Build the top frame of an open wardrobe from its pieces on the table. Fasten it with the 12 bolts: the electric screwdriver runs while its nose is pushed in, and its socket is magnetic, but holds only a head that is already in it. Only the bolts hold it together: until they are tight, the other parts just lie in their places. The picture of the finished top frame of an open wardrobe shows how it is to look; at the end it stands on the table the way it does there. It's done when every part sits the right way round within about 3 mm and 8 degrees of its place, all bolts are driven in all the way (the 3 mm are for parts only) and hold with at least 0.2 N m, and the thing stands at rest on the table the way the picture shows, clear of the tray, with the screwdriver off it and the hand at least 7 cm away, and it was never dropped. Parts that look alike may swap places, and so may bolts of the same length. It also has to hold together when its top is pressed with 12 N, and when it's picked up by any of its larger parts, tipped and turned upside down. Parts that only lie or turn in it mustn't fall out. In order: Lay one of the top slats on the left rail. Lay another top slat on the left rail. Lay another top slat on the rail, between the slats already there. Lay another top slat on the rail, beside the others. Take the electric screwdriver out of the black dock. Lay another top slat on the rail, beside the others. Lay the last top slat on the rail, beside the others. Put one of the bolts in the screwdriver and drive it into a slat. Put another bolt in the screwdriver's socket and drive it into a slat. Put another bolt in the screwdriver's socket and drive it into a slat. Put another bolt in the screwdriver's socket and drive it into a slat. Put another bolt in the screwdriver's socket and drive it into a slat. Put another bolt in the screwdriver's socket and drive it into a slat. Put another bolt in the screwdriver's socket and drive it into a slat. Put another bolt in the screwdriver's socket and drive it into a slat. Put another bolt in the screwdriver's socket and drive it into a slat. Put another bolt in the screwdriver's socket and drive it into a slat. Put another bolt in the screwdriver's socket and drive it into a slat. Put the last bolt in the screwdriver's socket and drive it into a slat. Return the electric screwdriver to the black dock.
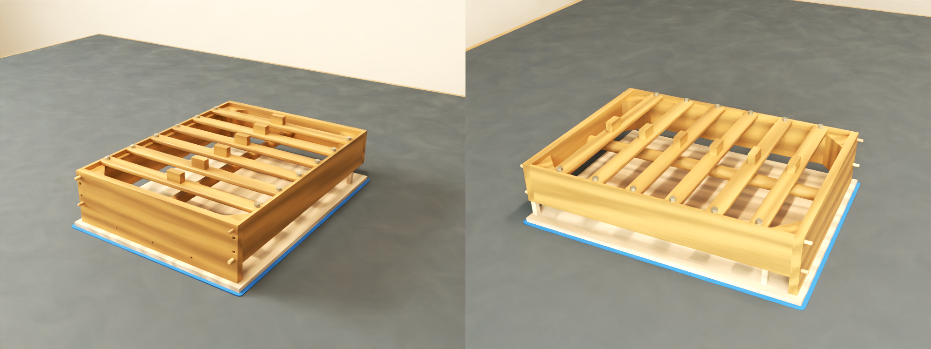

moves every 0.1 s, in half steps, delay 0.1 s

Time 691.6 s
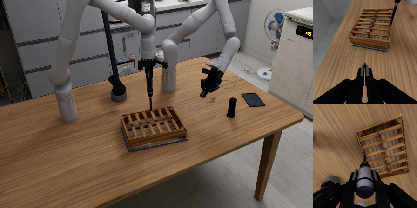C533 R488677574502600500497500400031e415568581 L560700582447570452445515582002e590589676

hold
hold
hold
hold
hold
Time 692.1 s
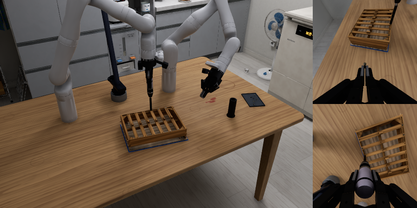C533 R488677574502600500497500400031e415568581 L560700582447570452445515582002e590589676

hold
hold
hold
R497510501
R497500501
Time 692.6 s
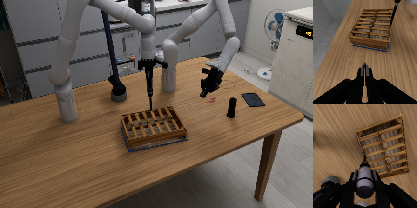C533 R488677574502600500497500400031e415568581 L560700582447570452445515582002e590589676

R497484501
R506466501
R520446502502500501500
R539438499504500493500
R549446495505500487500
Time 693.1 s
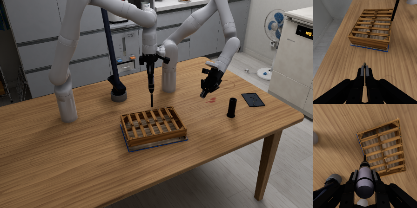C533 R492668574503600502497502400031e415568581 L560700582447570452445515582002e590589676

R553454491509500480500
R550462489510500474500
R545472484512500470500
R544474486514500467500
R546480487514500467500
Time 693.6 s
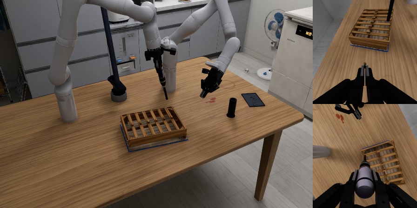C533 R505660571525596511499512401031e410566576 L560700582447570452445515582002e590589676

R548482488512500466500
R551486490511500467500
R554488489513500468500
R558488491510500474500
R558492494507500483500
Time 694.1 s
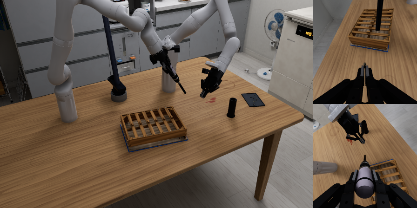C533 R519657568550584521503522402031e407565571 L560700582447570452445515582002e590589676

R554494502504500489500
R540500502
R525504505
R513506505
hold
